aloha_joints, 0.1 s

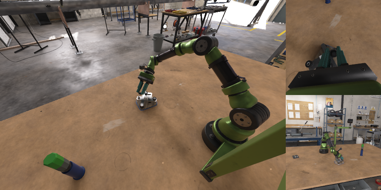R joints 8 53 14 75 9 90 27, 462 164 79, -29 71 -64, 92 38 0, 23. Camera 46 452 550, 57 -42 -70, -59 -80 0
[0.134, 0.923, 0.250, 1.313, 0.165, 1.576, 0.478, 0.25]

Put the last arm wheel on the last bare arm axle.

[0.120, 0.922, 0.252, 1.332, 0.186, 1.544, 0.487, 0.18]
